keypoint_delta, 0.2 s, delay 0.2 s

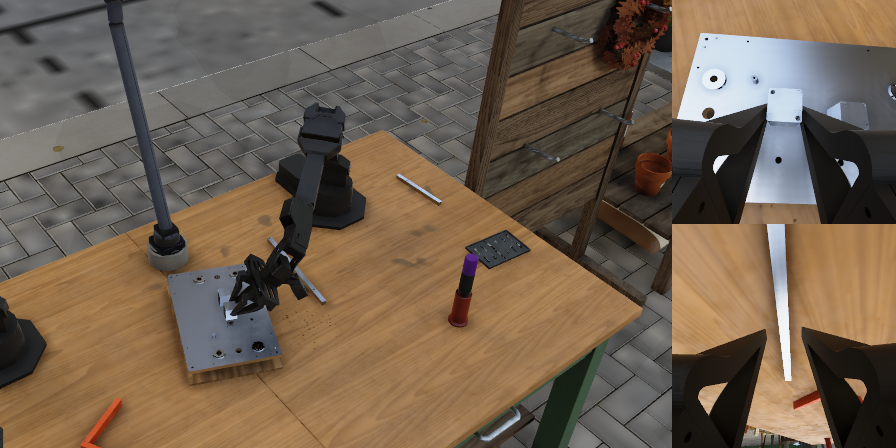R -566 1383 883, 25 97 7, -28 1 96, 32. L -136 1347 1355, -62 77 -19, -30 -1 95, 26. Camera 2194, 4 63 78, 100 -7 0

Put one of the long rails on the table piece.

R509524503499500498499501498 L499506499506503489500502508
